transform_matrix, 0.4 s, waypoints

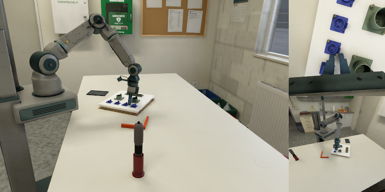R 507 -128 46, -12 11 -99, 67 75 0, 12. Base. Camera -253 -1186 569, 60 72 -34, 77 -64 2
matrix: -0.737 0.665 -0.118 0.507 0.656 0.747 0.109 -0.128 0.160 0.003 -0.987 0.046; gripper: 0.012
base: 0.000 0.000 0.000

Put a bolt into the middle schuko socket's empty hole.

matrix: -0.737 0.665 -0.118 0.507 0.656 0.747 0.109 -0.126 0.160 0.003 -0.987 0.059
